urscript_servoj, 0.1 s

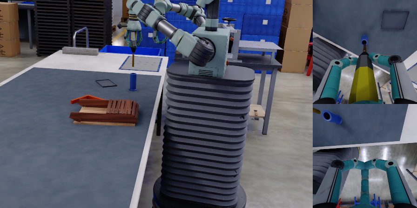R joints 134 66 -112 118 -108 122 -56, 371 -347 270, 0 0 -100, -42 -91 0, 0, tips 0 -6 132, 5 2 132, -6 4 132. L joints 116 -22 -102 43 -97 116 7, 488 -181 273, 0 3 -100, 95 -32 0, 27, tips 0 19 144, 7 -21 142, -24 2 143. Torso joints 276. Base. Camera -126 1845 652, 21 -92 -33, -97 -24 5
servoj([2.3450, 1.1474, -1.9518, 2.0656, -1.8871, 2.1365, -0.9846]) # right
rq_move(255) # right
set_thumb([0.000, -0.006, 0.132]) # right
set_index([0.005, 0.002, 0.132]) # right
set_middle([-0.006, 0.004, 0.132]) # right
servoj([2.0291, -0.3838, -1.7812, 0.7587, -1.6984, 2.0163, 0.1183]) # left
rq_move(206) # left
set_thumb([0.000, 0.019, 0.144]) # left
set_index([0.007, -0.021, 0.142]) # left
set_middle([-0.024, 0.002, 0.143]) # left
set_torso([0.276])
set_base([0.000, 0.000, 0.0000])

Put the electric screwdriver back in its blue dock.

servoj([2.3450, 1.1476, -1.9513, 2.0664, -1.8866, 2.1363, -0.9840]) # right
set_thumb([0.000, 0.001, 0.127]) # right
set_index([-0.004, -0.003, 0.124]) # right
set_middle([0.004, -0.002, 0.124]) # right
servoj([2.0172, -0.3721, -1.7747, 0.7942, -1.7015, 1.9939, 0.1520]) # left
rq_move(233) # left
set_thumb([0.001, 0.001, 0.134]) # left
set_index([-0.011, 0.002, 0.126]) # left
set_middle([0.006, 0.007, 0.128]) # left
set_base([0.000, 0.000, -0.0002])
